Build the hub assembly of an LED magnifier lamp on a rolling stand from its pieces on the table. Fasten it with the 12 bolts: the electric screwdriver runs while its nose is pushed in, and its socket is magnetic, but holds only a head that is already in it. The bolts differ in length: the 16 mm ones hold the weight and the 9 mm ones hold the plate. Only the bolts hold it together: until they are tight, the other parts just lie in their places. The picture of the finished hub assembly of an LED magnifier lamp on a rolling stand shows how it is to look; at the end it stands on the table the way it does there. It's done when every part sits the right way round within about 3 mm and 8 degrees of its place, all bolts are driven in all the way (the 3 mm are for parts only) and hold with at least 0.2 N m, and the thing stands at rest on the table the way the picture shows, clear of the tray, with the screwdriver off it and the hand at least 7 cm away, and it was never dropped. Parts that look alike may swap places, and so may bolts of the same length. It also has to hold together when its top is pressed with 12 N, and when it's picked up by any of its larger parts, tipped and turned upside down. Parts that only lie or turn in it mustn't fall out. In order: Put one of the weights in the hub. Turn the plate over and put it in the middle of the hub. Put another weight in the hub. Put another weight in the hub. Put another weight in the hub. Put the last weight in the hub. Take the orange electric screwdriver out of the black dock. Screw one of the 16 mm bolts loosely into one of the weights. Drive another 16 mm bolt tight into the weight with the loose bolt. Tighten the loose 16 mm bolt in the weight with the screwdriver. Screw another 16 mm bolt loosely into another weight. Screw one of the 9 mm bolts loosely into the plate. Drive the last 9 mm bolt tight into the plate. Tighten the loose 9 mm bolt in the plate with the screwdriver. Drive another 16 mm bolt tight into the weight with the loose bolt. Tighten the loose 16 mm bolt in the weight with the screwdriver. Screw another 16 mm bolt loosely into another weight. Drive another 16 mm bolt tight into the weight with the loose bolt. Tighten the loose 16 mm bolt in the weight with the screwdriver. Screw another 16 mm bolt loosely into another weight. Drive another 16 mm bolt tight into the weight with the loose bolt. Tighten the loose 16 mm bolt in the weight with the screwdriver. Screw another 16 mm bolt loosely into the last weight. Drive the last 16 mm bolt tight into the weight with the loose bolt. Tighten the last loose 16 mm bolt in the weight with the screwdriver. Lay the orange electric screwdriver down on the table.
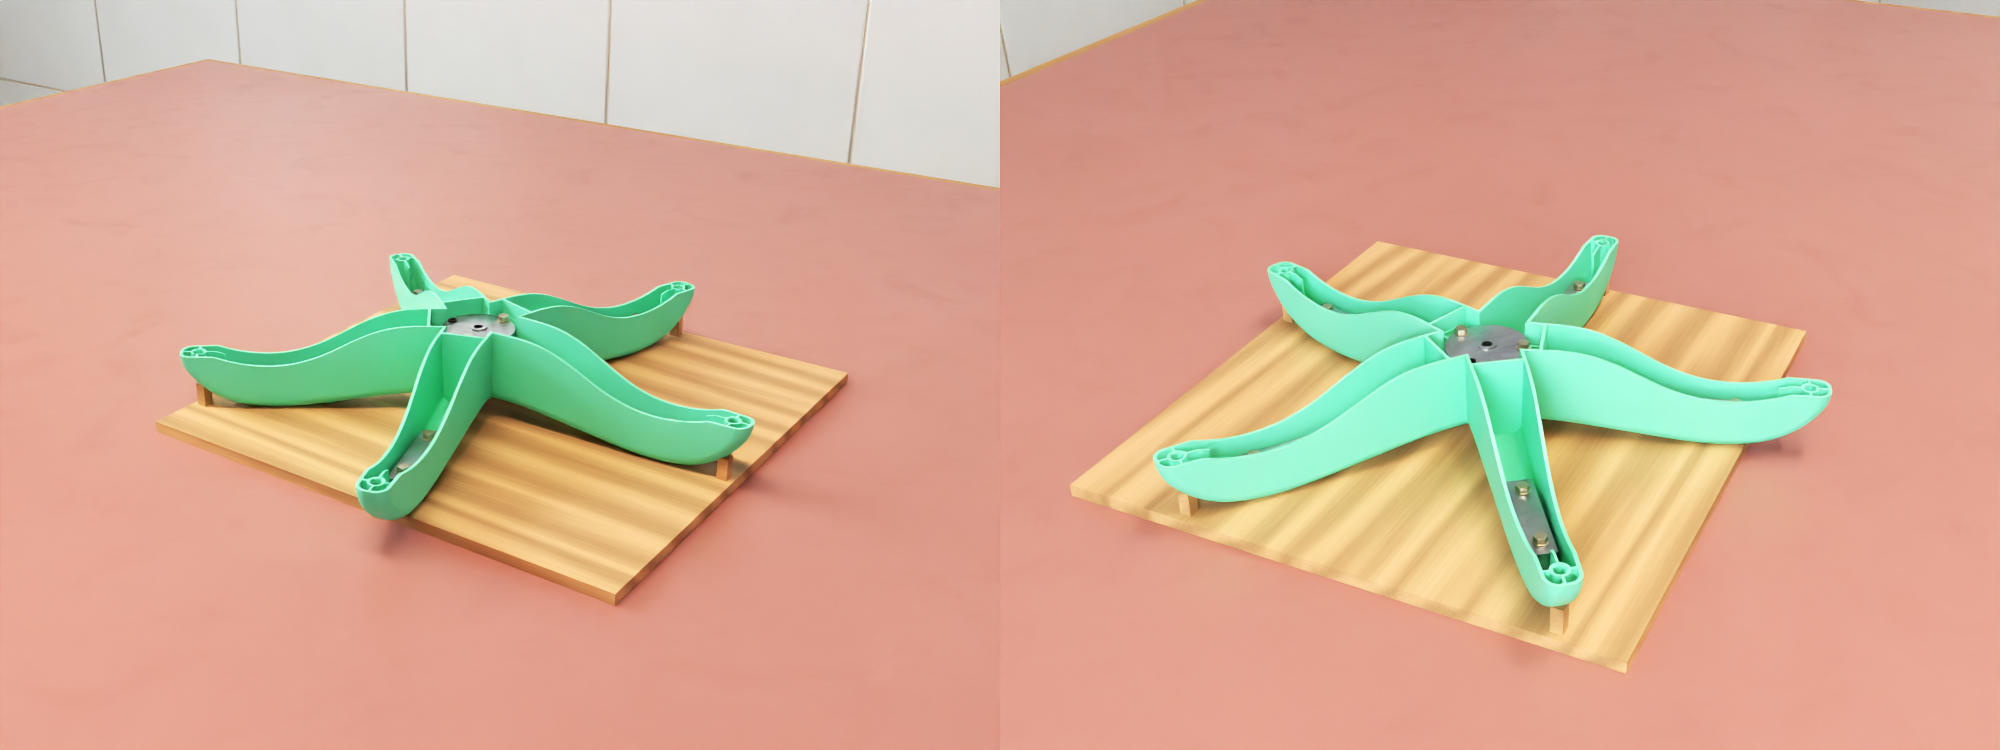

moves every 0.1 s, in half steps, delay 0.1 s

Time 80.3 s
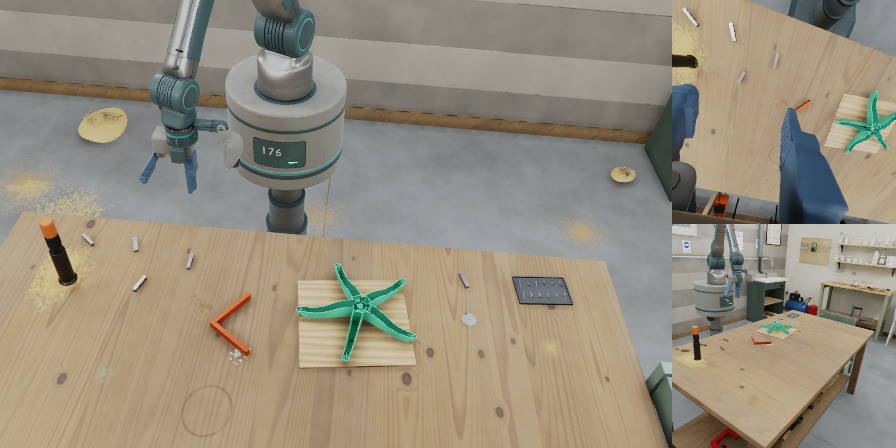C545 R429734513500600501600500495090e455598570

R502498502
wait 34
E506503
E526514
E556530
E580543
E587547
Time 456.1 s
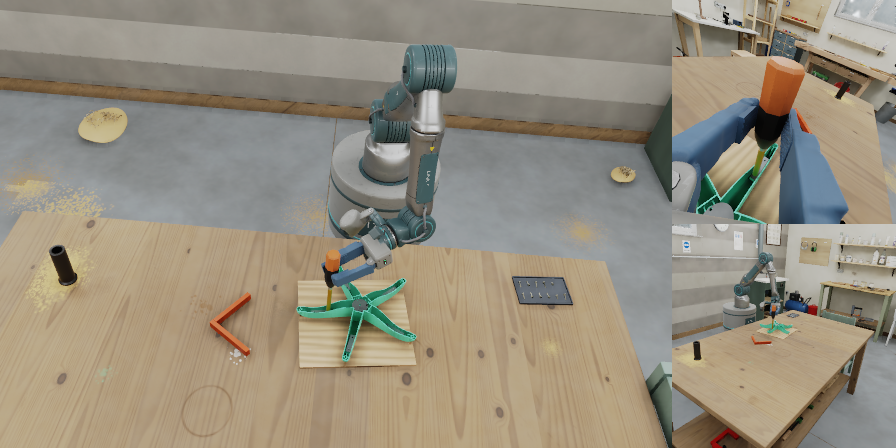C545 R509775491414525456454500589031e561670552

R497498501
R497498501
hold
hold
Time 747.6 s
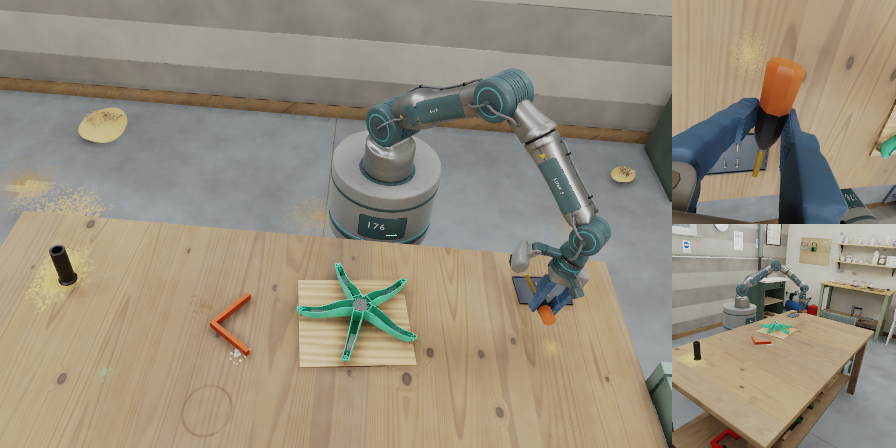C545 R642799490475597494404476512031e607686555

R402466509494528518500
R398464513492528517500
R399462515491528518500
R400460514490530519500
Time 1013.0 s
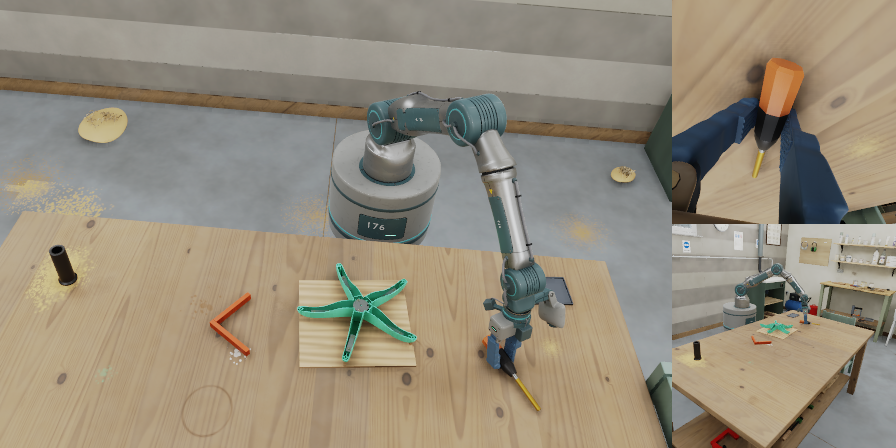C545 R625817461507599485589500546031e590692538

hold
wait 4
R497498501500500500514
R497498501500500500507
hold
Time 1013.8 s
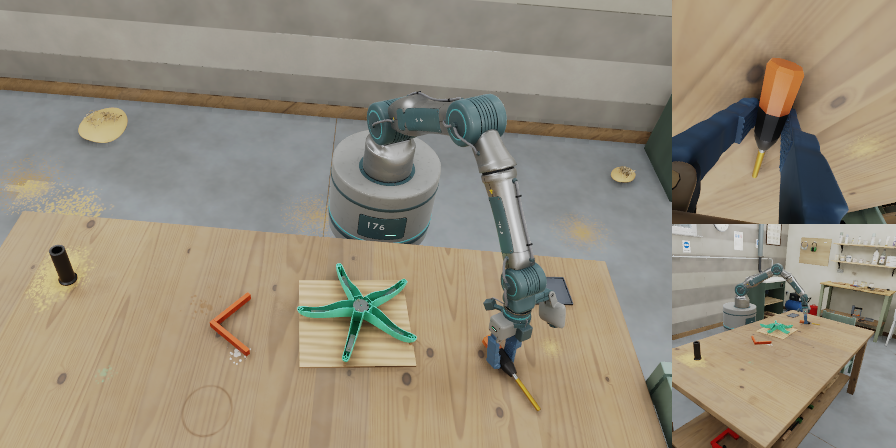C545 R625817461507599485589501545032e590692538

hold
R499496502500500500509
hold
hold
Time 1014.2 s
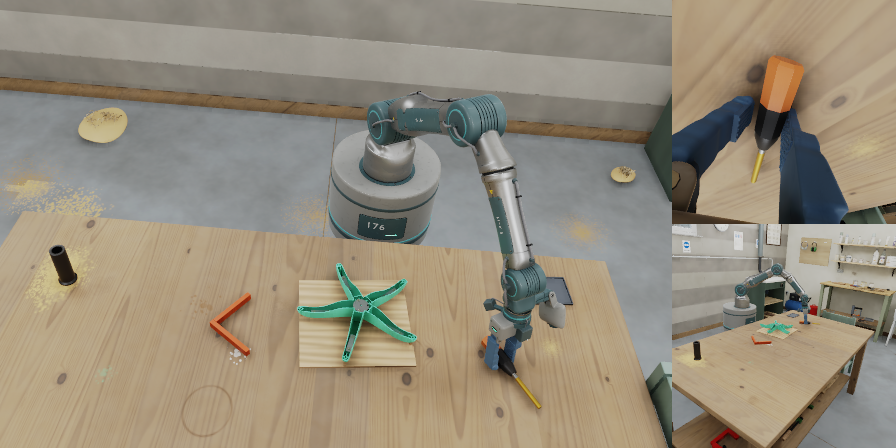C545 R625817461507599485589500545039e590693538

hold
R498498504500500500506
R500498504
R503496504
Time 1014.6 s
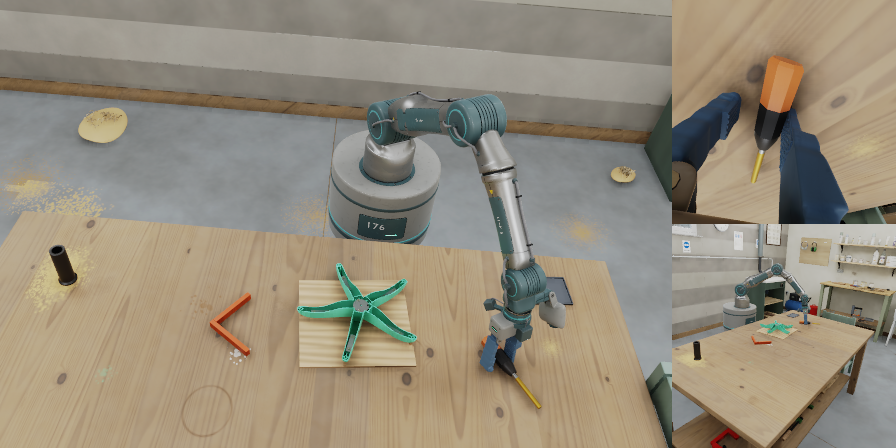C545 R625818461507599485589501545052e590693538

R503490504
R499482502
R499476502
R499472502
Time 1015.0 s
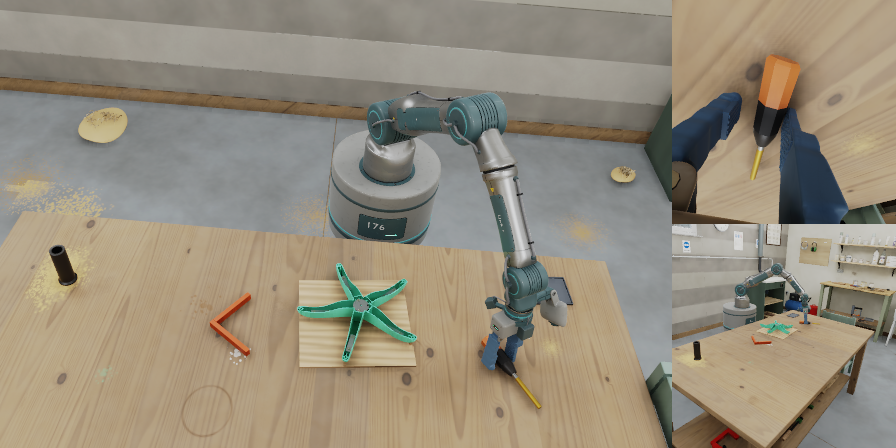C545 R626816462507599485589501545052e590692539

R499472502
R498472504
R499468502
R499464502
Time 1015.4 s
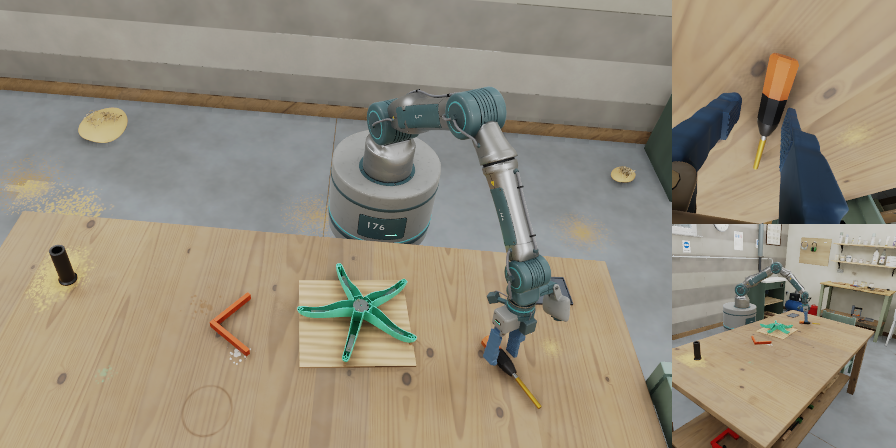C545 R626810462507599485589501545052e589689541

R497458501
R496450503
R497440501
R499436502
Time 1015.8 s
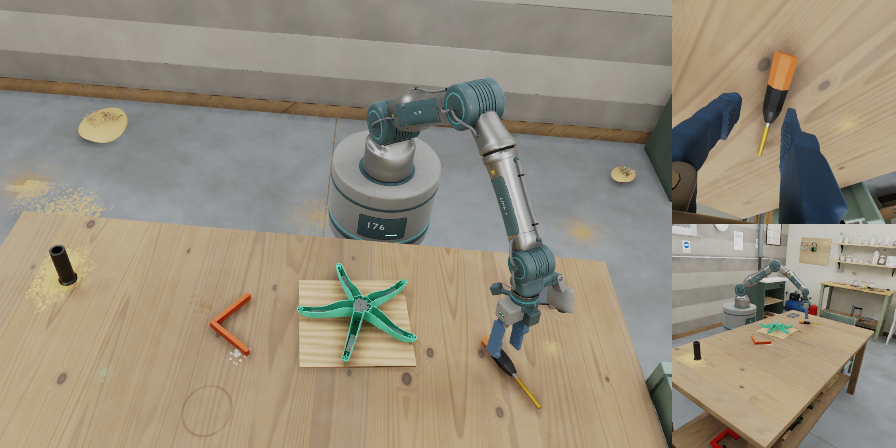C545 R626802462507599485589501545052e588685543

R499428502
R499424502
R497444501
R497476501
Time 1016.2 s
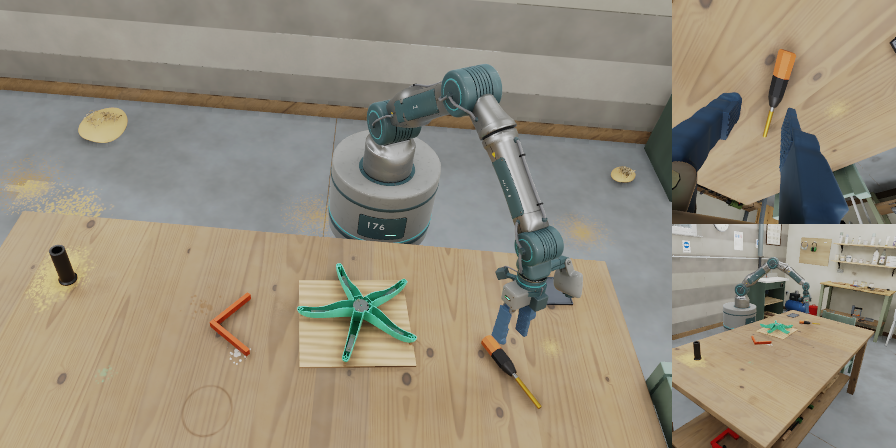C545 R626787462507599485589501545052e586679548

hold
R499498502
hold
hold
